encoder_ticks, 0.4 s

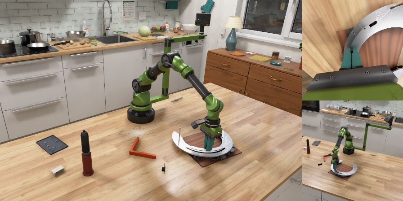R joints -1 43 2 78 -21 69 -95, 512 23 66, 0 0 -100, -99 17 0, 7. Camera 1101 -796 747, -71 56 -42, 61 79 3
2036,2543,2074,2934,1815,2831,962,7

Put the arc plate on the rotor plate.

2038,2552,2078,2935,1820,2815,964,0
